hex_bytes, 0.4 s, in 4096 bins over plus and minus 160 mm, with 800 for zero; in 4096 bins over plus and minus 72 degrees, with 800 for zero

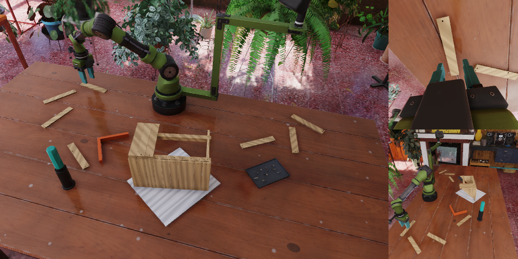R -530 829 1221, 0 100 -1, -42 -1 -91, 44. Camera 887, 2 70 72, 100 -2 0

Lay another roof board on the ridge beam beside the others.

8547D193B800800800988
